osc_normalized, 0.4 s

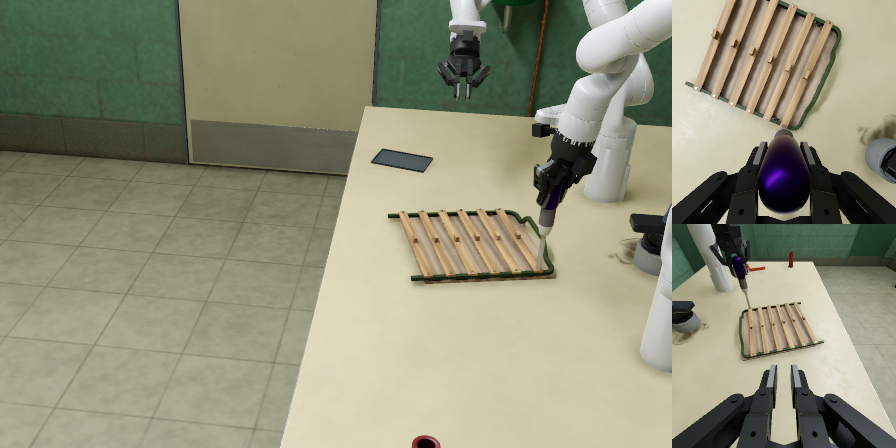R 437 -338 249, 0 83 -56, 100 0 0, 15. L 265 97 198, 13 -17 -98, -80 -60 0, 36. Camera 543 1535 884, 9 -87 -48, -99 -12 3

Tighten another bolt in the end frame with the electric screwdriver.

[0.000, 0.000, 0.000, 0.000, 0.000, 0.000, 0.65, -0.005, 0.000, -0.008, 0.000, 0.000, 0.000, 1.00]
